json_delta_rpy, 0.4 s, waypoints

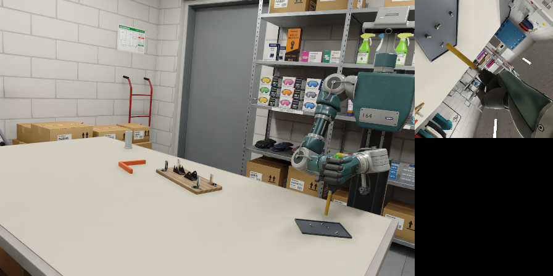R 504 -76 173, 32 -94 -7, 93 33 -16, 0, tips 35 64 102, 20 38 67, 5 37 67, -10 33 63, -22 31 60. Base. Camera 1482 225 420, -79 -58 -18, -60 79 9

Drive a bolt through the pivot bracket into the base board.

{"arm": {"position": {"x": 2.5, "y": 10.2, "z": -23.4}, "rotation": {"roll": 1.3, "pitch": -0.8, "yaw": 2.3}, "thumb": {"thumb_x": -1.2, "thumb_y": 0.3, "thumb_z": -0.4}, "index": {"index_x": 1.0, "index_y": 7.9, "index_z": -10.1}, "middle": {"middle_x": -0.3, "middle_y": 7.9, "middle_z": -7.0}, "ring": {"ring_x": -1.4, "ring_y": 9.0, "ring_z": -8.0}, "little": {"little_x": -0.2, "little_y": 8.9, "little_z": -11.0}}, "base": {"forward": 0.0, "left": 0.6, "turn_left": 0.0}}
